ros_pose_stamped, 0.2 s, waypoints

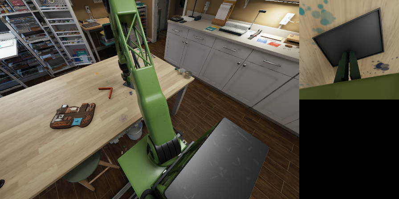R 708 -186 1, 1 0 -100, -97 -25 -1, 6. Base. Camera -2 145 710, 48 -41 -78, -65 -76 0
pose: {position: {x: 0.7080, y: -0.1864, z: 0.0006}, orientation: {x: -0.792, y: 0.611, z: -0.004, w: 0.002}}
gripper: {position: 0.0059}
base: {forward: 0.0000, left: 0.0000, turn_left: 0.000}

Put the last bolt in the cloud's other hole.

pose: {position: {x: 0.7080, y: -0.1863, z: 0.0046}, orientation: {x: -0.750, y: 0.661, z: -0.004, w: 0.002}}
gripper: {position: 0.0000}
